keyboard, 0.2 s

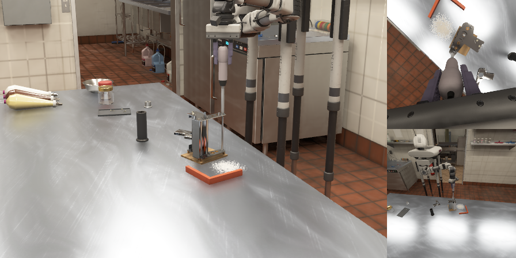R 97 312 1749, -1 100 -9, -99 0 16, 35. Base. Camera 648, 0 30 95, 100 1 0

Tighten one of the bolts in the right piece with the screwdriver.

> s1 x35
